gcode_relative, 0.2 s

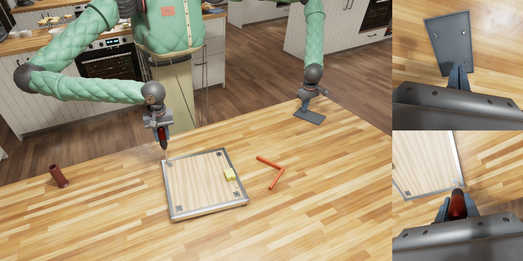R 636 -257 189, 1 0 -100, -17 -99 0, 32. L 567 550 46, 0 0 -100, 3 -100 0, 2. Base. Camera 1390 -357 821, -74 24 -63, 36 93 -7

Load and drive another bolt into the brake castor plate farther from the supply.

T1 G91 G1 X0.0 Y0.0 Z0.0 A0.0 B0.0 C0.0 S0.3
T2 G91 G1 X0.0 Y0.0 Z0.0 A0.0 B0.0 C0.0 S0.0
